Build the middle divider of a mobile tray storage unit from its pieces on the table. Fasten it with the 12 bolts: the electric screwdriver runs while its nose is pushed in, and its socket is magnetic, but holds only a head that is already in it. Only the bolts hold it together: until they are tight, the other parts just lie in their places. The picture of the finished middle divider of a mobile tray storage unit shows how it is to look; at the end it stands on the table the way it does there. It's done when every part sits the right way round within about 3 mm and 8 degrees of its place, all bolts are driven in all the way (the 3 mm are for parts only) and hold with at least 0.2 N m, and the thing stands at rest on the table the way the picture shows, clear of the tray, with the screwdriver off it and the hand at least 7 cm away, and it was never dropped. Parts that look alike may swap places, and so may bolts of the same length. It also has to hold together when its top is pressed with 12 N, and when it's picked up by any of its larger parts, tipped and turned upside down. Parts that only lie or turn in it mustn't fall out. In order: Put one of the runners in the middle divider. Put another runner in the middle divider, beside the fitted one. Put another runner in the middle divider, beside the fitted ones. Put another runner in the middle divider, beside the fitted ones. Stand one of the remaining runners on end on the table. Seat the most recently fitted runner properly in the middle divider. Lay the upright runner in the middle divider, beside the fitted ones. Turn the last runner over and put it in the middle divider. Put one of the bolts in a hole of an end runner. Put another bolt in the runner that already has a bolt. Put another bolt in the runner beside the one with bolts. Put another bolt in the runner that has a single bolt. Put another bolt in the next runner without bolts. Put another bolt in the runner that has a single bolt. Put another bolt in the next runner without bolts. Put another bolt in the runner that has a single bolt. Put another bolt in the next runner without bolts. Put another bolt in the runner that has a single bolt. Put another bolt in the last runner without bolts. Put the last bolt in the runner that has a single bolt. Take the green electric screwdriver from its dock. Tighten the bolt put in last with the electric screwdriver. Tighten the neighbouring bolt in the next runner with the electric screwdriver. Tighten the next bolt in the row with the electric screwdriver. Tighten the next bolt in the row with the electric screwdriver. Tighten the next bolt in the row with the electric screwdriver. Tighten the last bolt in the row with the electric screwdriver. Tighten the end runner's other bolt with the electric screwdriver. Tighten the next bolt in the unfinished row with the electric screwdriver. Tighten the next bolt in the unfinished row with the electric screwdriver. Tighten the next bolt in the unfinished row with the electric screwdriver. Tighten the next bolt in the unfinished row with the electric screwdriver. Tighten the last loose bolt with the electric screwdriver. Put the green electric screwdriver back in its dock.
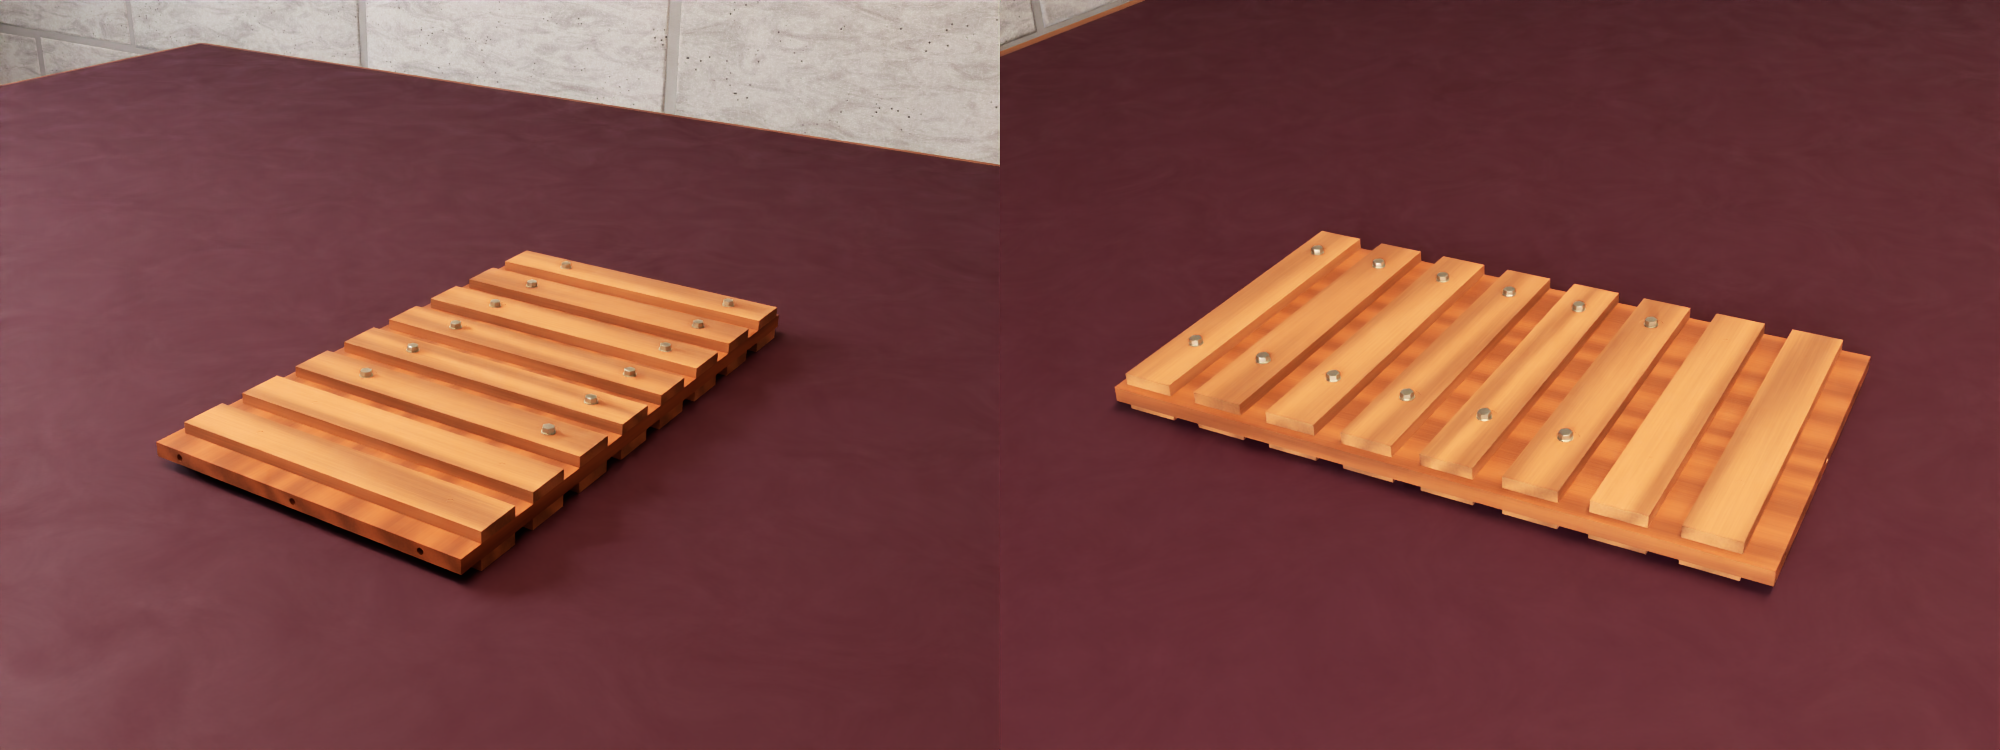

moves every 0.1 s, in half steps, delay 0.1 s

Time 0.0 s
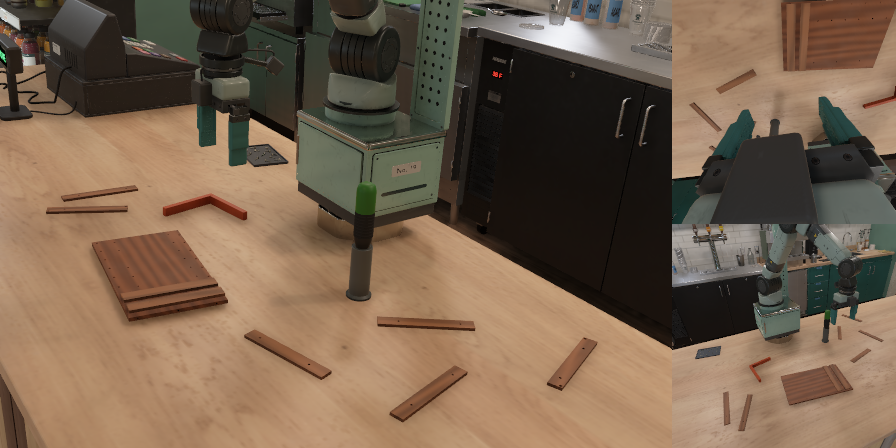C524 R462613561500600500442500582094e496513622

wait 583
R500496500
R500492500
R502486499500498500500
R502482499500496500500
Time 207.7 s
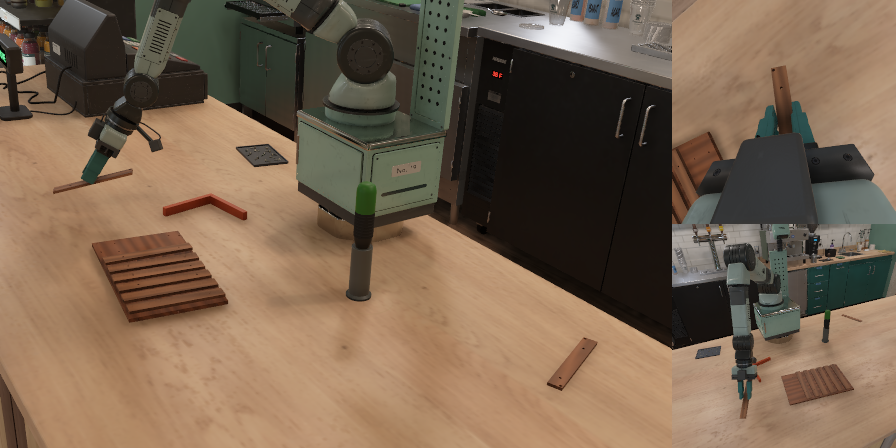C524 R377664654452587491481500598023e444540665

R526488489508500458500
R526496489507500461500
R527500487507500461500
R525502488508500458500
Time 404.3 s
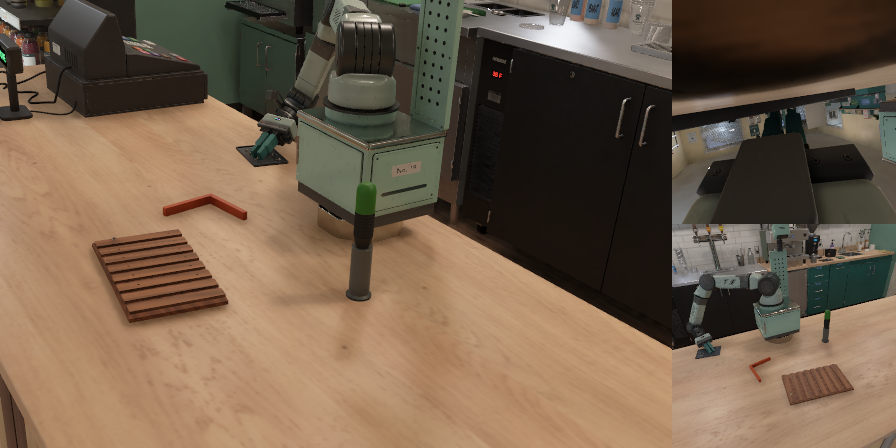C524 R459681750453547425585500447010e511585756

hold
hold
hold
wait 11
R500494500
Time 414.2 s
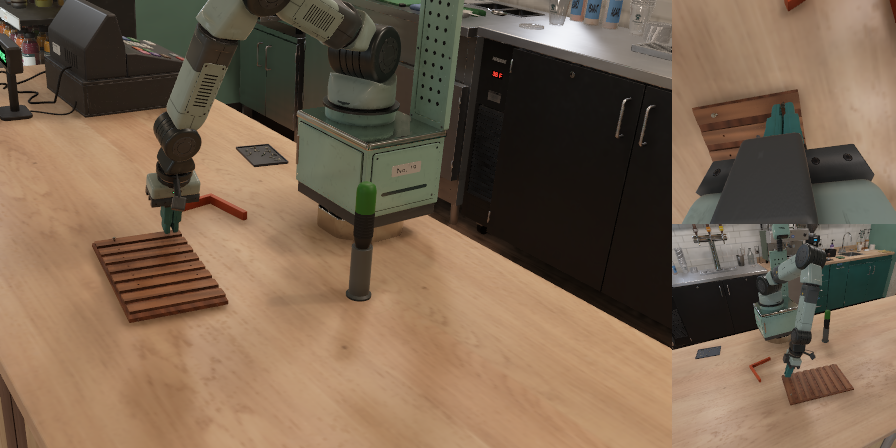C524 R427677622486595528589500545006e472548600

R500508500
R500506500
R500504500
hold
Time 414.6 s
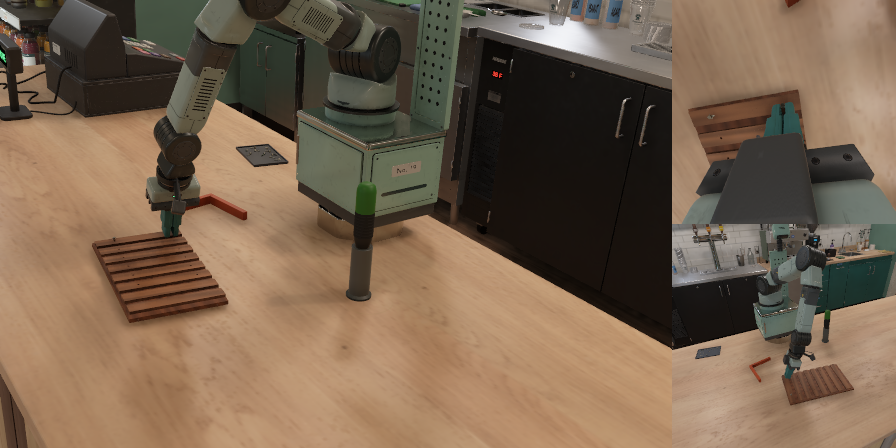C524 R427679622486595528589500545006e471550600

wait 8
R500502500
hold
R502502499500500500514
R501502497500500500505
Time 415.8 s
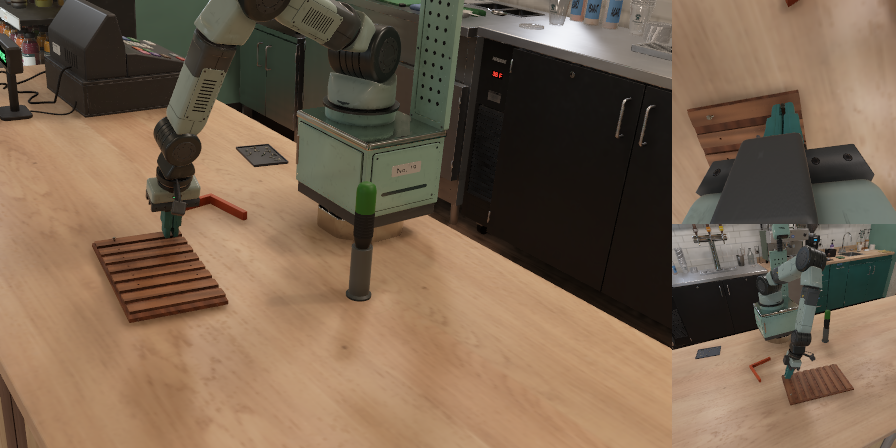C524 R427679622486595528589500545006e471550600

hold
R500500500
hold
hold
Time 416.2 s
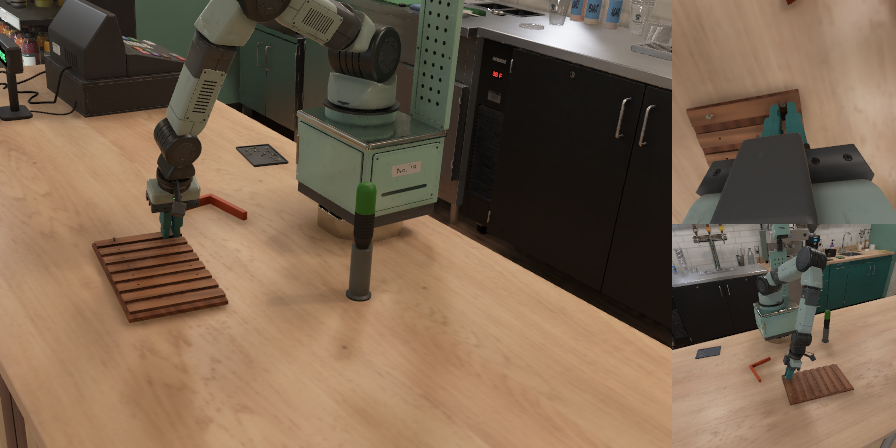C524 R427679622486595528589500545011e471550599

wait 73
R500498500
R498494501
R499486503
R501478509497502499500
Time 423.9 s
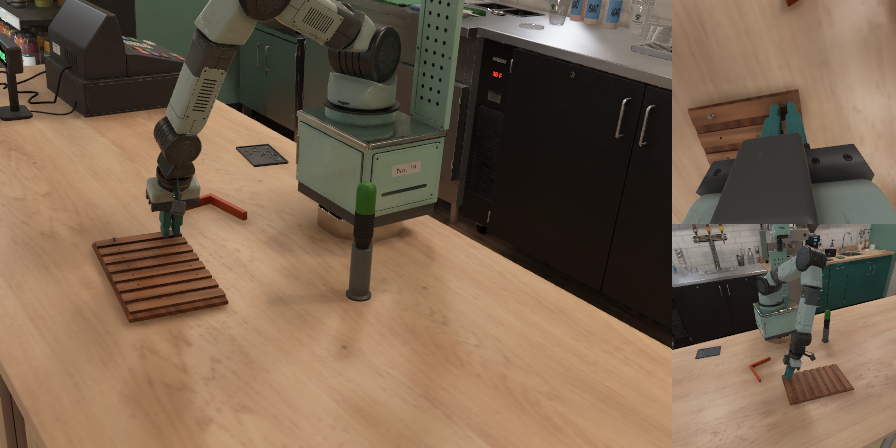C524 R427679622486595528589500545011e471550600

R502476520495504499500
R500478539491508496500
R498484561487510494500
R496492581482514492500
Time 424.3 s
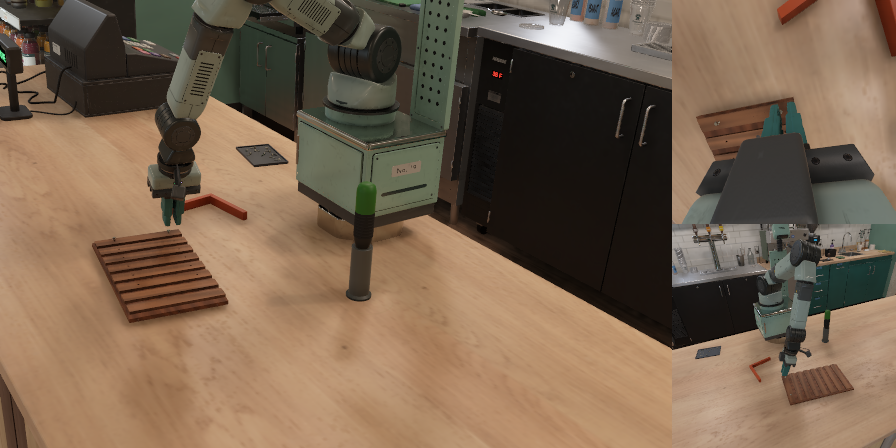C524 R427674628489596524591500541011e469544606

R496500593479516491500
R497502601476518491500
R498502600476518491500
R499500605474518492500
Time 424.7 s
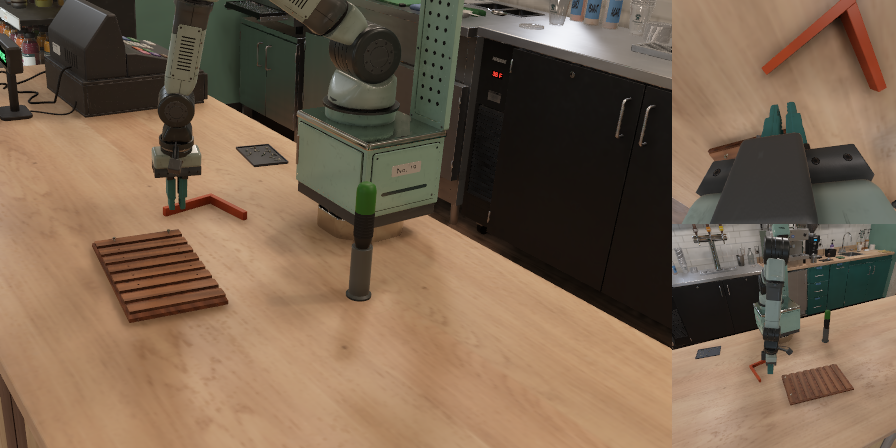C524 R426674646496599510595500531011e453538632

R502500603475516493500
R502498607474518495500
R504500602474518495500
R509502603474518495500
